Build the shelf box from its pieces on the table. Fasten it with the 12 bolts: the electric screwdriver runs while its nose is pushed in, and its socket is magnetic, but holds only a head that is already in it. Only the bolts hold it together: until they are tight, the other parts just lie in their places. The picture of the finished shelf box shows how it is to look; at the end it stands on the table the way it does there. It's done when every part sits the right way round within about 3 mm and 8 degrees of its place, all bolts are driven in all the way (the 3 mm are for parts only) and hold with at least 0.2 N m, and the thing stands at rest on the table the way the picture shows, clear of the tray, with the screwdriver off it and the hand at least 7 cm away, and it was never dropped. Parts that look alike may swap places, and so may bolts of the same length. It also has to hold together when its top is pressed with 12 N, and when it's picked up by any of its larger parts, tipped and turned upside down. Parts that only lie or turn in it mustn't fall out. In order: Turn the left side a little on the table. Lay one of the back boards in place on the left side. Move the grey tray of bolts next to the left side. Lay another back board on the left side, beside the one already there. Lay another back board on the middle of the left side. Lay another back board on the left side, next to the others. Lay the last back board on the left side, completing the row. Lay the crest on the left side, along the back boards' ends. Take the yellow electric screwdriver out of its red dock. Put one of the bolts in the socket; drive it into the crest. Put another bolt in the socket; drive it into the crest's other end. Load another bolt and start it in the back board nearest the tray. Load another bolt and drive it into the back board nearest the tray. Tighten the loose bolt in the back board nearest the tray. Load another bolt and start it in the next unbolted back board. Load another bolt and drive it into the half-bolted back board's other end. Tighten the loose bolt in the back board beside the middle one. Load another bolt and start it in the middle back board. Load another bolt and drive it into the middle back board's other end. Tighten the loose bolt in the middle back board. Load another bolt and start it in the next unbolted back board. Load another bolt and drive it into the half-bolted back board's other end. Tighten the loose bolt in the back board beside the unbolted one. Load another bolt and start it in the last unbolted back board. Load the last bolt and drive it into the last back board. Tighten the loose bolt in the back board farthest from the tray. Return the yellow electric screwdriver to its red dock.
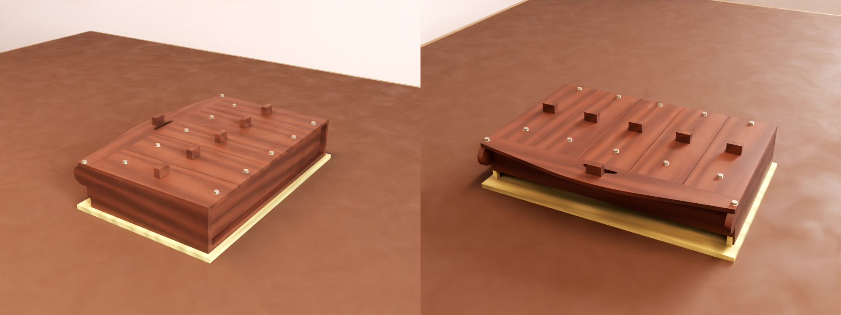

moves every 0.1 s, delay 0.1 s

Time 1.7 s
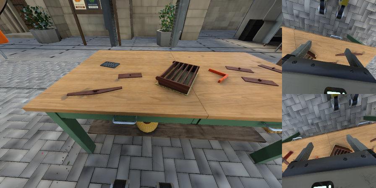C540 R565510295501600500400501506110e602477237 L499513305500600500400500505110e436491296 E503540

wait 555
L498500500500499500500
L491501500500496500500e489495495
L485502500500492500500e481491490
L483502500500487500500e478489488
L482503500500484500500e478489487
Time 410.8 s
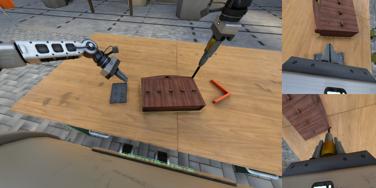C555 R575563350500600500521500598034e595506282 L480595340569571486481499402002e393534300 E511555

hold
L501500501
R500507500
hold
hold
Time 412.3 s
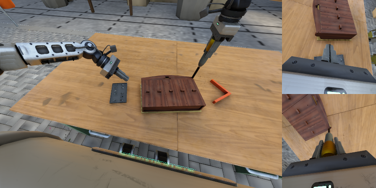C555 R575563350500600499521500598034e594507282 L481594340572568485480500402002e393536299 E511555

hold
hold
hold
R500507500
hold
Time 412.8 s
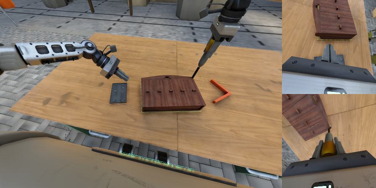C555 R575564350500600499521500598034e594507282 L481594340572568485480500402002e393536299 E511555

hold
R500506501500501500500
hold
R500507501
hold
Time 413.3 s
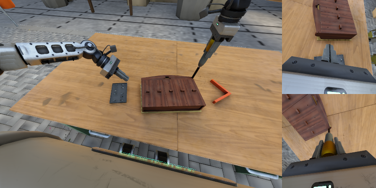C555 R575564350500600499521500598034e595507282 L481594340572568485480500402002e393536299 E511555

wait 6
R501504500501498500500
R501501500501495500500
R501496501500495500500
R500492501
R500492500
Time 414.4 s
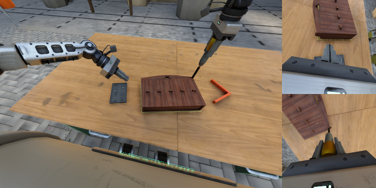C555 R575563350500600499515501599034e595506281 L481594340572568485480500402002e393536299 E511555

hold
hold
L500500500
R499499500
hold
hold
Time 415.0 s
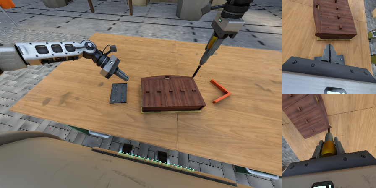C555 R575561350501600500515500599034e594506281 L481593340572568485480500402002e392536299 E511555

R499495500
R497487499500500501500
R488480497501500504500
R474478493502501508500
R461480489502501510500
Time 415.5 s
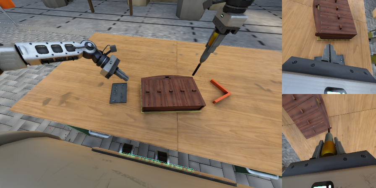C555 R573556350498600500515500599034e594504281 L481593340572568485480500402002e392536299 E511555

R453486487502501512500
R450491487502501513500
R450495486502501513500e504499497
R450498485502501513500
R450499486502501513500
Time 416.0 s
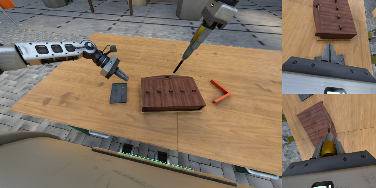C555 R548550343476597505518499598034e596502278 L481594340572568485480500402002e392536299 E511555

R450502487502501513500
R449503487502501514500
R451506486502501514500e498506504
R455507489502501513500
R461509492502501510500
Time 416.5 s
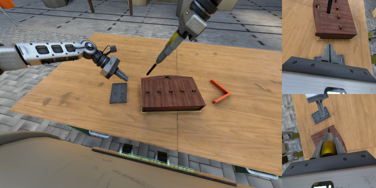C555 R521551336454588510520500598034e597505279 L481594340572568485480500402002e393536299 E511555

R471509496501500507500
R483507498500500504500
R493504499
hold
hold
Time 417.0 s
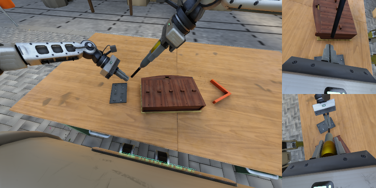C555 R508555334444582511520501598034e594508282 L481594340572568485480500402002e393536299 E511555

hold
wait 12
R499500500
R496501501
R493504502
R492505502
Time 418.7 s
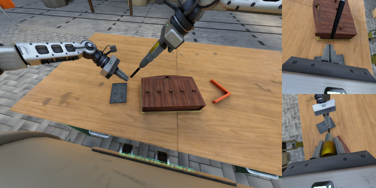C555 R506556334444582511520500598034e594508283 L481594340572568485480500402002e393536299 E511555

R493505502
R495504501 L500499500
R497503501
R498501500
R498500500
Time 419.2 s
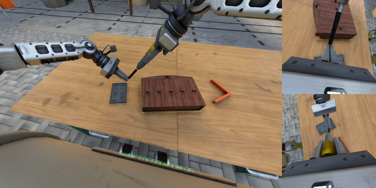C555 R504559335444582511520501598034e591509285 L480594340572568485480500402002e392536299 E511555

R498500500
R499501501
R500501500
R500501499
R499501499
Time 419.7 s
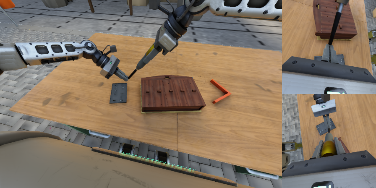C555 R503559335444582511520501598034e591509285 L480594340572568485480500402002e392536299 E511555

hold
R497503501
R497504501
R496505501
R496504501
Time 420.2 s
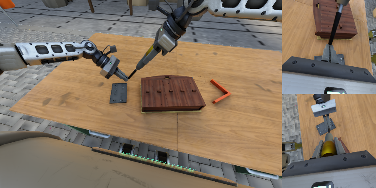C555 R503560335444582511520501598034e590510285 L480594340571568485480500402002e393536299 E511555

hold
hold
R498502501
hold
R501500500
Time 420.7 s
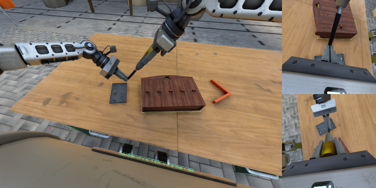C555 R502560335445583510520501598034e590510286 L480594340571569485480499402002e392536299 E511555

R503497499
hold
hold
hold
hold
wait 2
